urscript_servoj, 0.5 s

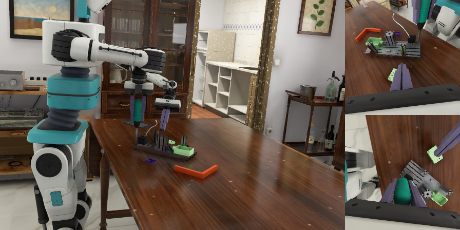R joints 84 -4 -96 99 -97 85 -166, 306 94 913, 0 0 -100, 100 0 0, 37. L joints 61 55 -85 77 -54 69 -101, 434 218 840, -18 -68 -71, -97 26 0, 2. Torso joints 409. Base. Camera 320 -1539 1292, 9 97 -21, 99 -8 7
servoj([1.4707, -0.0678, -1.6823, 1.7275, -1.6914, 1.4828, -2.9035]) # right
rq_move(182) # right
servoj([1.0658, 0.9654, -1.4902, 1.3408, -0.9381, 1.1966, -1.7581]) # left
rq_move(252) # left
set_torso([0.409])
set_base([0.000, 0.000, 0.0000])

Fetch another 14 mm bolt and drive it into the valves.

servoj([1.4643, -0.0614, -1.6869, 1.7319, -1.6993, 1.4708, -2.9034]) # right
rq_move(254) # right
servoj([1.0659, 0.9648, -1.4899, 1.3394, -0.9375, 1.1978, -1.7586]) # left
rq_move(254) # left
